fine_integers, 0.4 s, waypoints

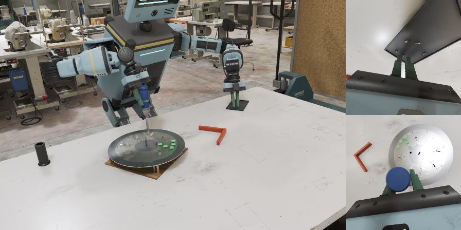R 497 -314 196, 50 0 -86, 0 -100 0, 34. L 548 246 25, 27 -19 -94, 60 80 1, 11. Base. Camera 1489 -1026 645, -69 60 -39, 67 74 -6
49701,-31369,19603,-30322,60,-8167,3394,54784,24563,2497,8871,26743,-1360,1067,0,0,0

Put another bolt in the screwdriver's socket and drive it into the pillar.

49725,-31239,19378,-30317,42,-8157,0,54655,24637,1833,8869,26749,-1362,1066,-7,3,0
